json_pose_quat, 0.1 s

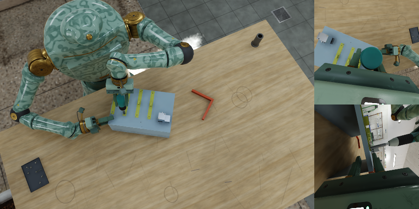R 453 -52 122, 16 99 0, 1 0 100, 33. L 460 23 293, 44 -23 -87, -40 -91 4, 33. Base. Camera 864 8 1384, -29 13 -95, 43 90 0
{"right": {"position": [0.453, -0.052, 0.122], "rotation": [0.053, 0.057, 0.706, 0.704], "gripper": 0.033}, "left": {"position": [0.460, 0.023, 0.293], "rotation": [0.073, 0.947, -0.193, 0.245], "gripper": 0.033}, "base": [0.000, 0.000, 0.000]}

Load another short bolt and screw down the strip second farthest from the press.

{"right": {"position": [0.454, -0.052, 0.122], "rotation": [0.052, 0.057, 0.706, 0.704], "gripper": 0.020}, "left": {"position": [0.460, 0.021, 0.292], "rotation": [0.082, 0.948, -0.192, 0.240], "gripper": 0.001}}
